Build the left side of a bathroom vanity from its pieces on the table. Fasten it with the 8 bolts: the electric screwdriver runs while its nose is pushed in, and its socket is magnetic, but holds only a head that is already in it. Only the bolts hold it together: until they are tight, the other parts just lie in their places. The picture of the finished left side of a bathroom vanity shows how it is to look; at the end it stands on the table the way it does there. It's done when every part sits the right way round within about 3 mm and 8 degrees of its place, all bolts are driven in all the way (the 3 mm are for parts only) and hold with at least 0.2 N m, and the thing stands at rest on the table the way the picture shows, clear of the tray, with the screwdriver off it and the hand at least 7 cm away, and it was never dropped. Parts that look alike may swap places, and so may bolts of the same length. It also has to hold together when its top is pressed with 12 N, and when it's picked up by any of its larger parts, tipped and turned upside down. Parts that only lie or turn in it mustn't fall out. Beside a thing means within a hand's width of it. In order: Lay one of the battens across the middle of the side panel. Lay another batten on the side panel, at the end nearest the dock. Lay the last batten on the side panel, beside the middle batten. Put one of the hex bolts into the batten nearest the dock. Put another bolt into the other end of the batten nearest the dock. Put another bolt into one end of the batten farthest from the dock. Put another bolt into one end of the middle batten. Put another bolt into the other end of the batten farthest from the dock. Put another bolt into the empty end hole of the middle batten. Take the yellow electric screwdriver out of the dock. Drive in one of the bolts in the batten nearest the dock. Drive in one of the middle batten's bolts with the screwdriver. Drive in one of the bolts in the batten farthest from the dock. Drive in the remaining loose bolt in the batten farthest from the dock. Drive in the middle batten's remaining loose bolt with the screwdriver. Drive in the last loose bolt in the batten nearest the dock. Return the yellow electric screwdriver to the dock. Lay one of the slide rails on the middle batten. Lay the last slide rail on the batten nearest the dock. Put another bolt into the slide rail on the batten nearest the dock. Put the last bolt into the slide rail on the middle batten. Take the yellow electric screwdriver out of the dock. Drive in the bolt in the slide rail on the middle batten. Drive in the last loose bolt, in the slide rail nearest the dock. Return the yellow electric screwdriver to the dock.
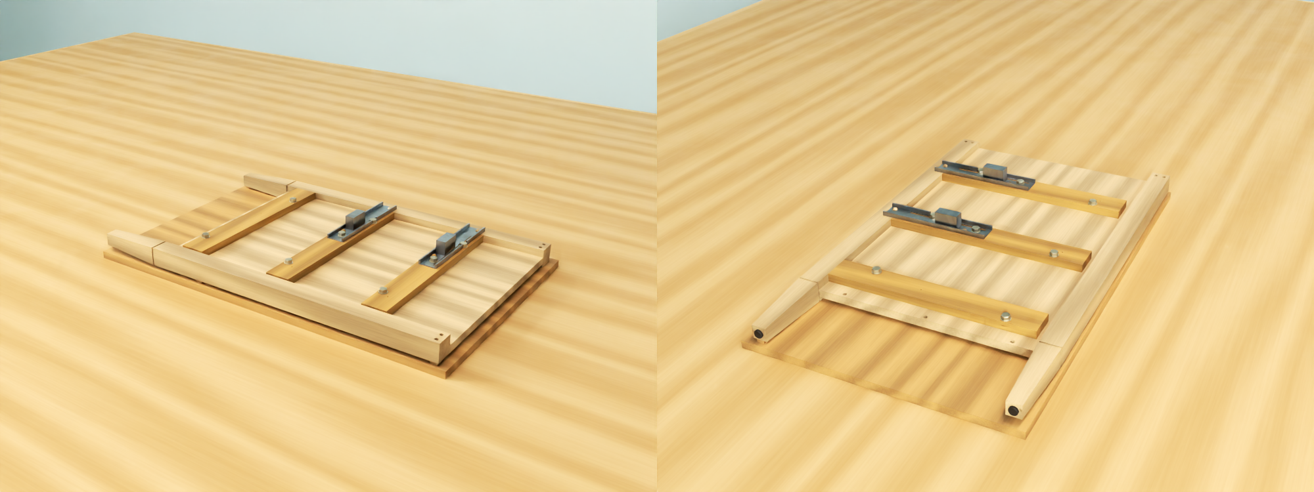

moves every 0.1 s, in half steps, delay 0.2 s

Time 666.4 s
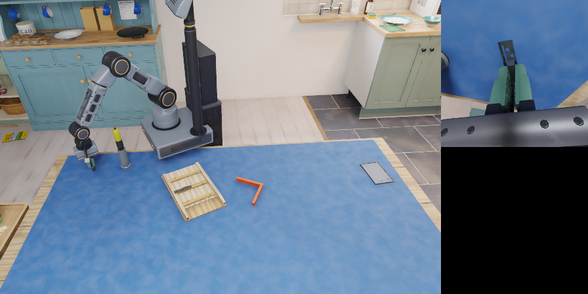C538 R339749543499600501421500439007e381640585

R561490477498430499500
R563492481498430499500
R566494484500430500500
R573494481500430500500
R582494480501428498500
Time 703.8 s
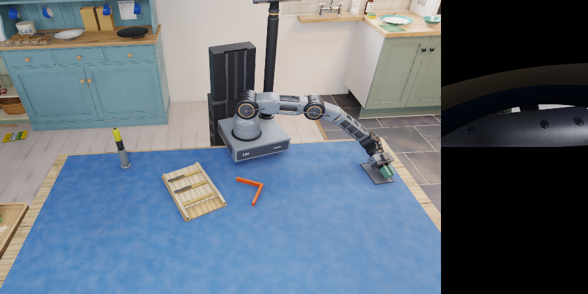C538 R693763527531544415594501534012e605698580

R500506500
R500506500
R502506501
hold
R500502500
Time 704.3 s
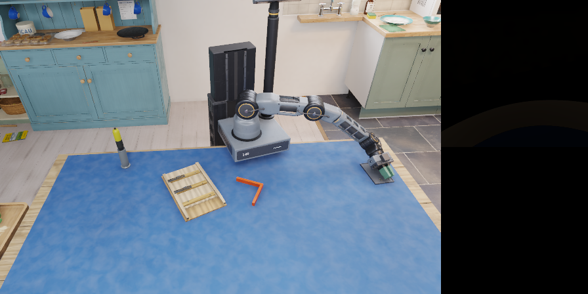C538 R693764527531544415594501534012e605699580

hold
hold
hold
hold
R500502500
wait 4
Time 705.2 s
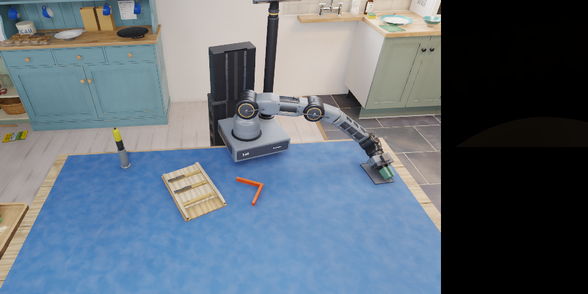C538 R693764527531543415594501534012e605700580

hold
hold
hold
R498500499500500500488
R498498499
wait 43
R499494502
R496480502
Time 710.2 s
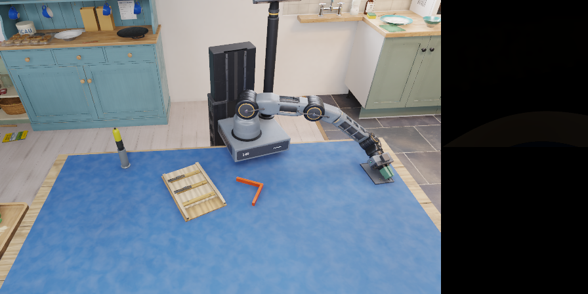C538 R693764527531543415594501534006e605700580

R490466503504506501500
R477454500512516504500
R456452498521526506500
R432452499531540506500
R413456500536550506500
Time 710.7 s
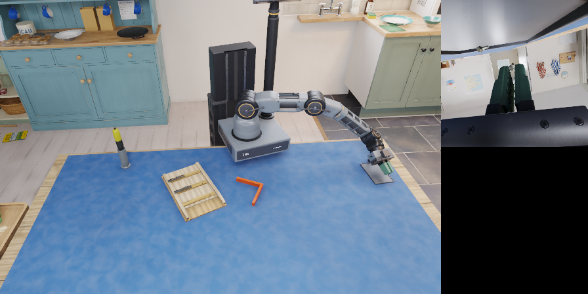C538 R690758527526547416595501530006e604692580

R402464499540556504500
R394472498541560499500
R390476500539562495500
R389478504537562491500
R391480506531562489500
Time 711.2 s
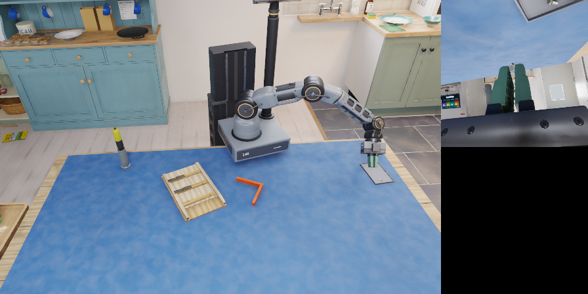C538 R665747527488575434598499481006e599672577

R394480505527562488500
R398482503524562486500
R399486505520560485500
R397492505517560485500
R393494507514560486500
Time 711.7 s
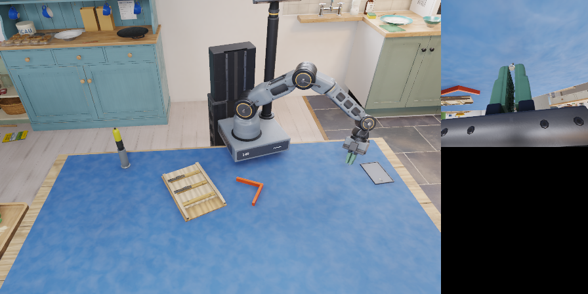C538 R637742528472590468573499432006e586652570

R391492506510560487500
R394492505507560488500
R396494502503560490500
R398494501502558491500
R398492503503558492500
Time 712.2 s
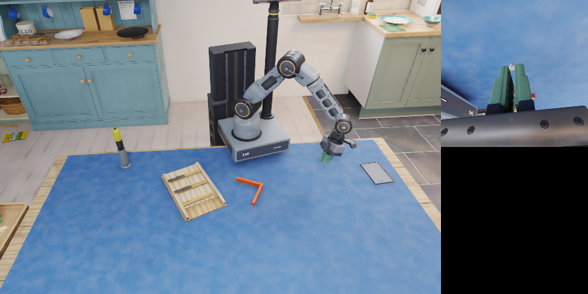C538 R610740530474596491528499404006e569638568

R398494506502558494500
R398498506500558497500
R396498502500558497500
R392496501498558499500
R392498501498558499500
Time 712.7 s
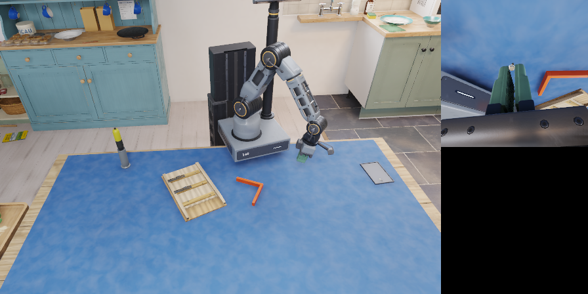C538 R585739532479598504481500402006e553629569

R393500500500558500500
R396500499500558500500
R398500501499558502500
R399500502499558502500
R399500499499556502500
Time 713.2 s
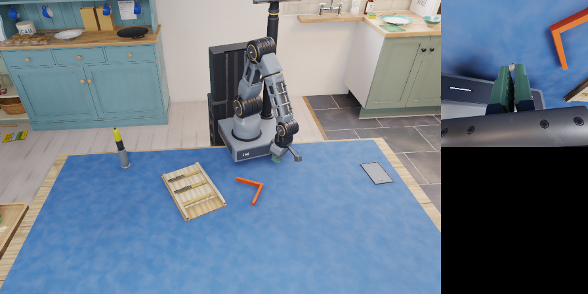C538 R554739533487598514429500429006e538624572

R398500501499556502500
R401500503499558502500
R401502506499558502500
R401502503497556500500
R399502502496556502500
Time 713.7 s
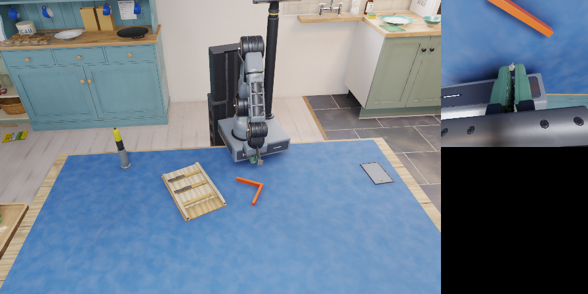C538 R531739534495598518405500470006e529622576

R401504503495556503500
R402506502492558504500
R400506500492558504500
R400506497491558505500
R400508497489558507500
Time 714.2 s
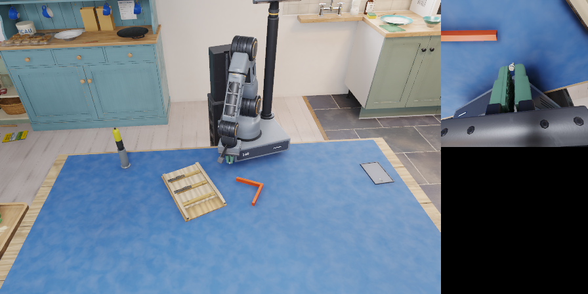C538 R502740536504599512404500528006e521623576

R398510496487558510500
R394514498487558513500
R393518500488556516500
R398518501489554517500
R406518502489548517500
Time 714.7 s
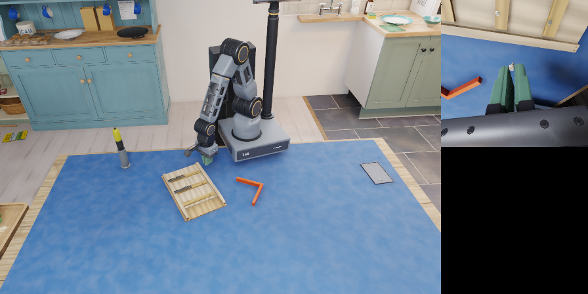C538 R476743536500600500432500573006e511625573

R419520502491542518500
R433520504492536517500
R449520500494528513500
R464520500498518509500
R481522498499508504500
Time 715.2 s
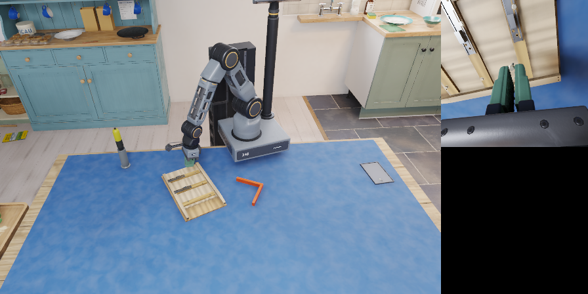C538 R455748538485599495465500594006e500629570

R491516498500504503500
R497508500
hold
hold
hold
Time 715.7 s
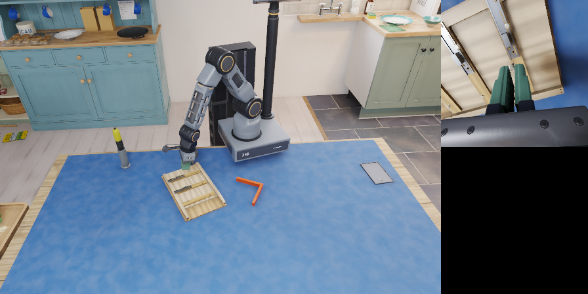C538 R451752537481598495472499596006e496632567

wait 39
R500502500
R499514502
R499526502
R496536502
R494536501
R497530500
R500520497
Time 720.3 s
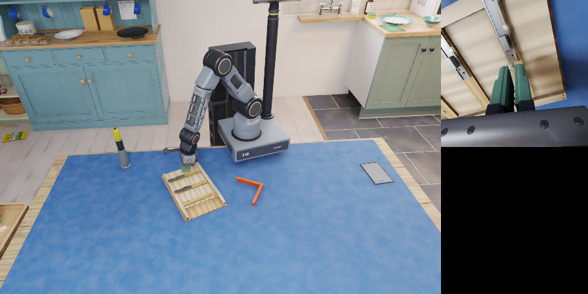C538 R451757538482598495472499596006e492634565

R501510498
hold
hold
hold
hold
hold
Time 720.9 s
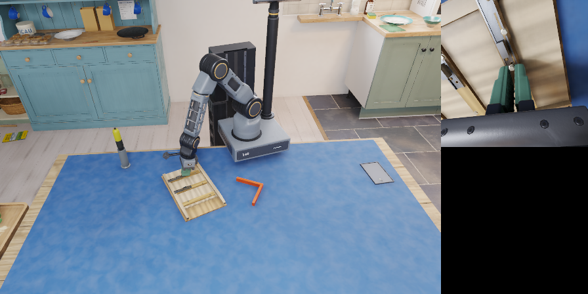C538 R450762537482598495472499596006e489637563

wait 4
R500502500
R501502498
R500504497
R500504497
R498506499
hold
R500504500
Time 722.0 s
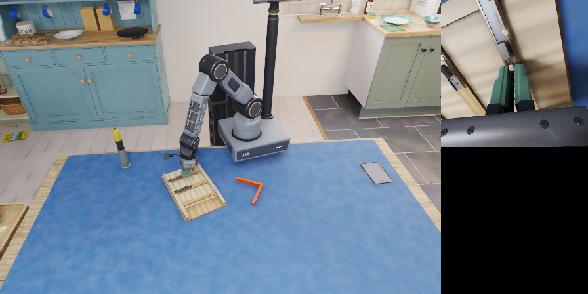C538 R450762537481598495472499596006e489637562

hold
hold
hold
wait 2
R499498502503500490500
R499498502507500475500
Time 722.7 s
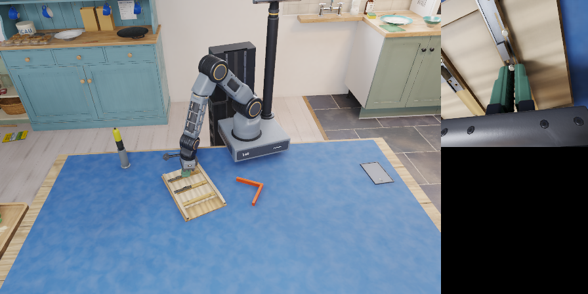C538 R450763537482598495472499596006e488638562

R500498500509500466500
R501496498510500465500
R500496500510500465500
R498498499510498465515
R498500499506498477504
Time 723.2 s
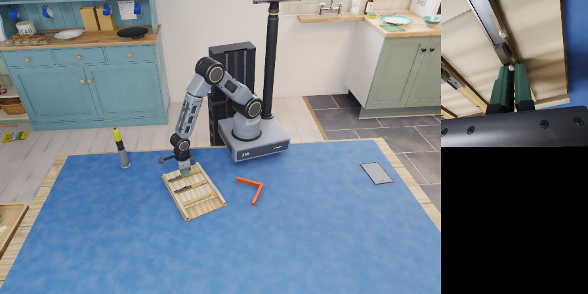C538 R450762537506600502472499596006e485640562

R500500500503500490500
R500498500503500490500
R500498500506500479500
R498498499508500473500
R498498499510500472500
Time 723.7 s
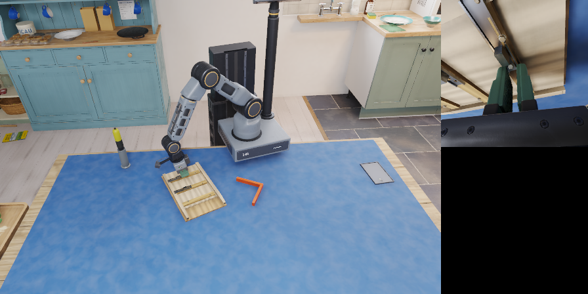C538 R450762537524597507471500596010e480645561

R498498499510500472500
R497498500510500472500
R499500502505500481500
R499502502
R500502500501500498500
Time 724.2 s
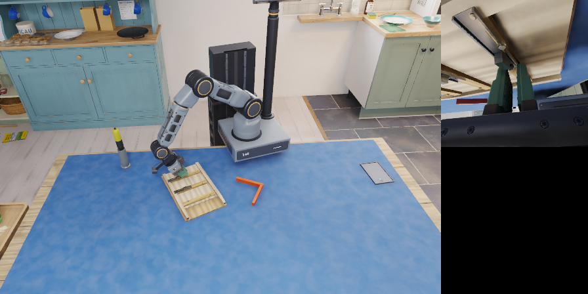C538 R450761537548587515471499596010e473653559

hold
hold
hold
hold
hold
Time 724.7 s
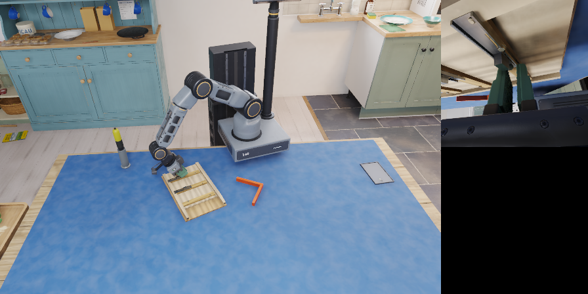C538 R449761537549586515471499596010e472655558

hold
hold
hold
hold
hold
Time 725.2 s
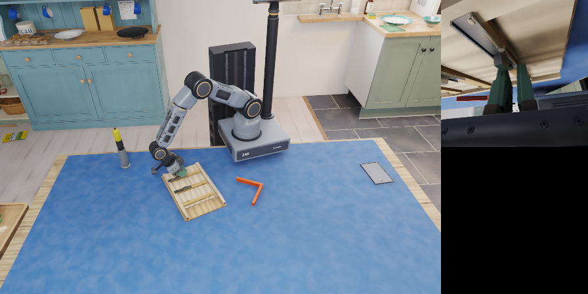C538 R449761537549586515471499596010e472655558

hold
hold
hold
hold
hold
hold
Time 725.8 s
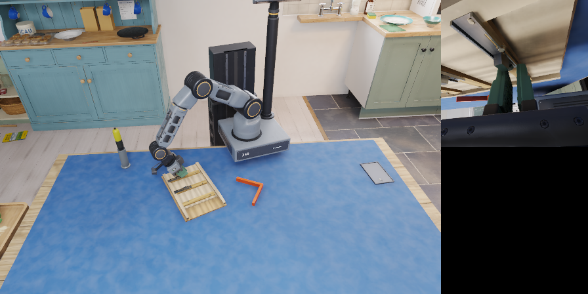C538 R449761537549586515471499596010e472654558

hold
hold
hold
hold
hold
hold
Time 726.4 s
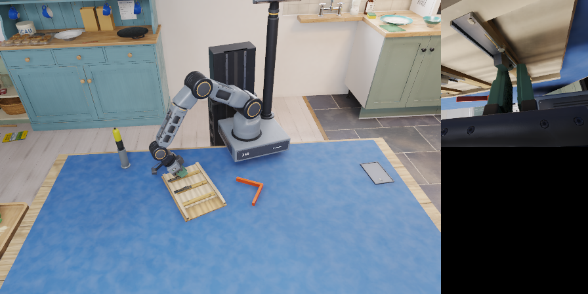C538 R449761537549586515471499596010e472654558

hold
hold
hold
hold
hold
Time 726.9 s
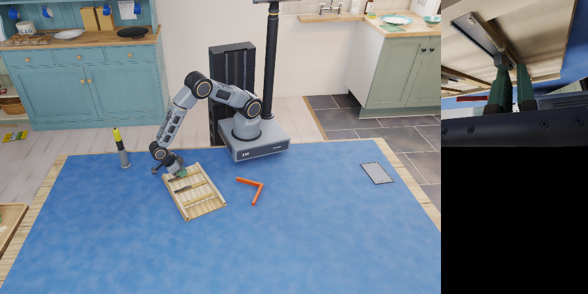C538 R449761537549586515471499596010e472654558

hold
hold
hold
hold
hold
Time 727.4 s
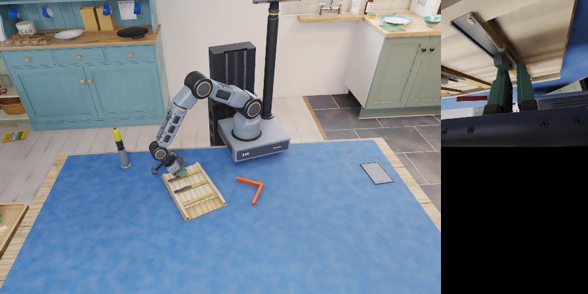C538 R449761537549586515471499596010e472654558

hold
hold
hold
hold
hold
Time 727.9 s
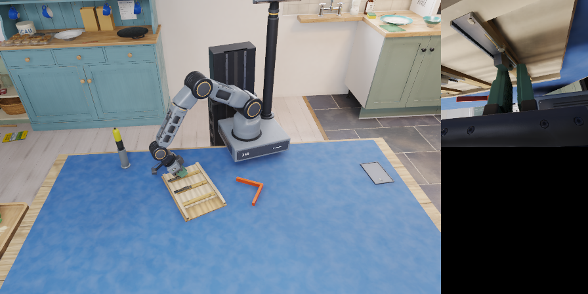C538 R449761537549586515471499596010e472654558

hold
hold
hold
hold
hold
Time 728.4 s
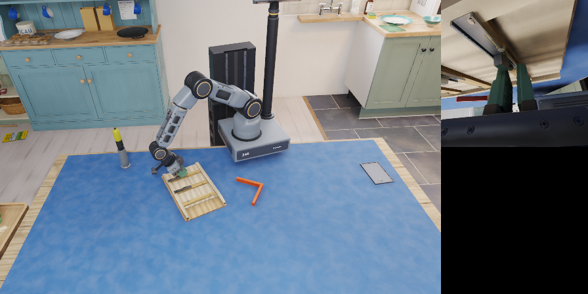C538 R449761537549586515471499596010e472654558

hold
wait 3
R500500500500500500495
R500500500500500500495
R500500500500500500495
hold
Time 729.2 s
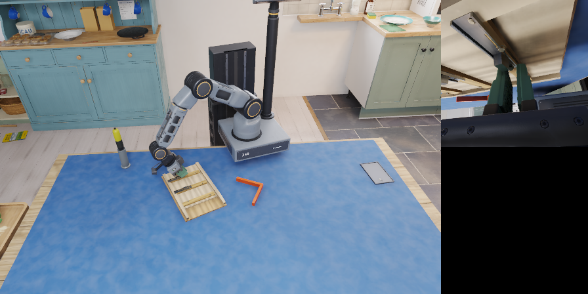C538 R449761537549586515471499596010e472654558

hold
R500500503500500500493
hold
hold
hold
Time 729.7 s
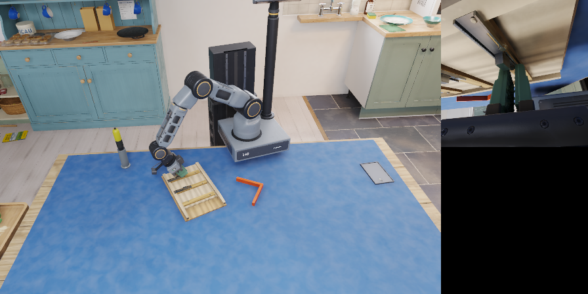C538 R449761537549586515471500596006e472654558

hold
hold
hold
hold
hold
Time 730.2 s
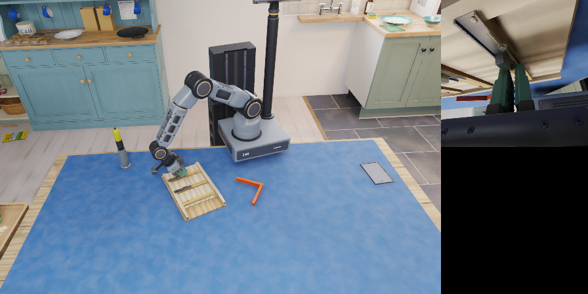C538 R449761537549586515471500596006e472654559

hold
hold
hold
R500500500500500503500
R501502498497500513500
R503502500493500525500
